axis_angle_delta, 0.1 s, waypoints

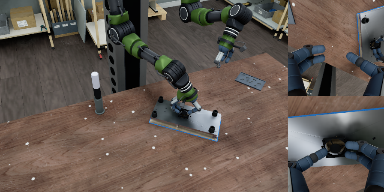R 568 -127 813, 0 -1 -100, -81 -58 0, 35, tips 0 -26 129, 12 27 131, -12 25 130. L 546 98 983, 0 0 -100, 26 -97 0, 43, tips 0 30 130, 12 -30 130, -12 -30 131. Base. Camera 1125 -775 1683, -59 44 -68, 58 81 2

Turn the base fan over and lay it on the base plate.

right position: 0.0 0.1 -0.7; rotation: 1.00 -0.02 -0.06 0.5; gripper: 2.0; thumb: 0.0 0.4 -0.2; index: 0.0 -0.4 -0.2; middle: 0.0 -0.3 -0.1
left position: 0.0 0.0 0.0; rotation: -0.96 -0.21 0.17 0.3; gripper: 4.3; thumb: 0.0 -0.1 -0.1; index: 0.0 0.0 0.0; middle: 0.0 0.0 0.0
base: 0.0 0.0 0.0
